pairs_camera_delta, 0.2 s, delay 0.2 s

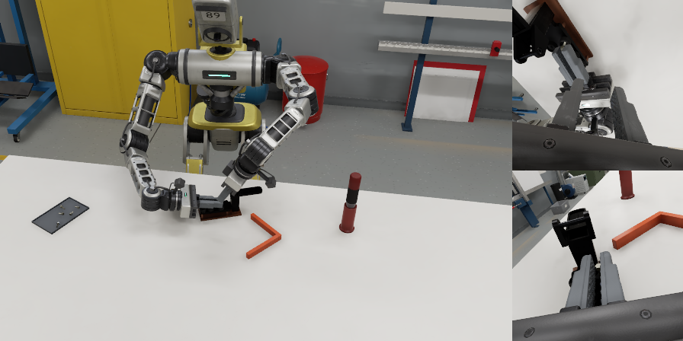R -118 101 1556, 97 7 24, 15 58 -80, 8. L -93 70 1444, -48 58 66, -40 53 -75, 32. Base. Camera 1055, 2 -81 -59

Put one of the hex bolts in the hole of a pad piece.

R: position x=+1 y=-2 z=+2 rotation rx=+0.1 ry=+0.0 rz=+0.1 grip=-8 | L: position x=+0 y=+0 z=+0 | base forward=+0 left=+0 turn_left=+0.0
